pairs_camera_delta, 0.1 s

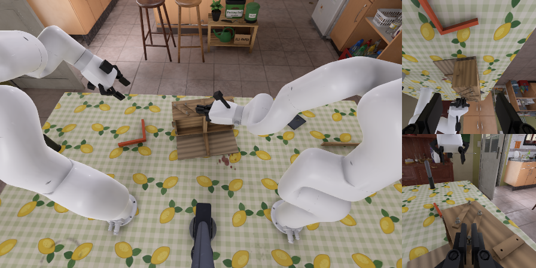R 4 -106 804, -92 -19 34, 35 -78 52, 6. L -326 -186 772, 57 47 67, 4 -83 55, 75. Camera 796, 0 -55 -83

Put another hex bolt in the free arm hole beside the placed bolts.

R: position x=-1 y=+0 z=-1 rotation rx=+0.0 ry=-0.1 rz=+0.0 grip=+15 | L: position x=+0 y=+0 z=+0
